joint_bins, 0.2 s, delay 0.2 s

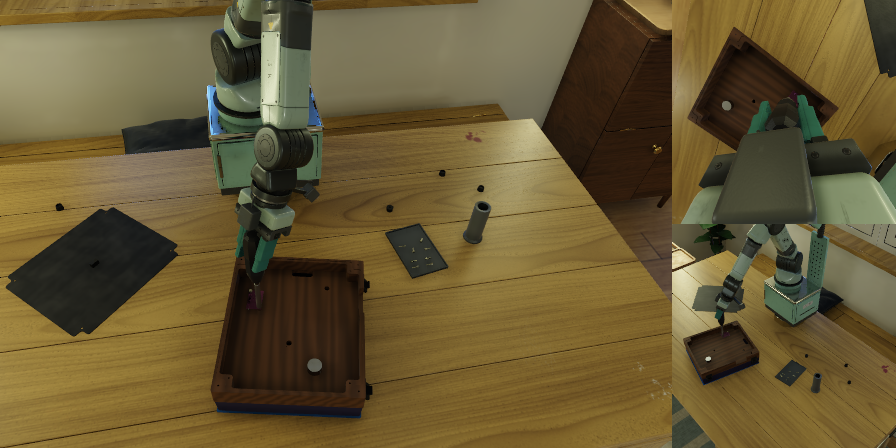R joints -22 28 -21 123 -27 21 85, 441 -69 224, 22 -31 -92, -83 -55 -1, 38. Camera 1063 -76 973, -66 17 -73, 20 98 5

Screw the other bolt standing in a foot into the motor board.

128 128 128 128 128 127 128 76
